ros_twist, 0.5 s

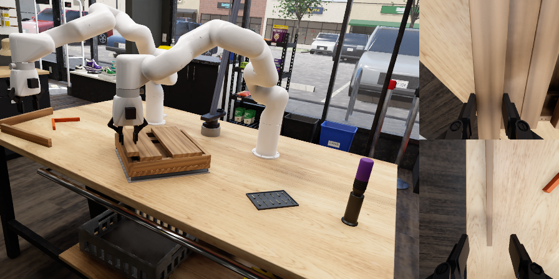R 640 -503 157, 0 0 -100, -100 -9 0, 58. L 580 -6 134, 0 1 -100, -82 57 0, 37. Camera 1324 738 522, -82 -46 -34, -51 85 9

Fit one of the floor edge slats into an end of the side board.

right_twist: {linear: {x: 0.000, y: 0.000, z: 0.000}, angular: {x: 0.00, y: 0.00, z: 0.00}}
right_gripper: {position: 0.057}
left_twist: {linear: {x: -0.005, y: -0.002, z: -0.024}, angular: {x: 0.00, y: 0.00, z: 0.00}}
left_gripper: {position: 0.000}
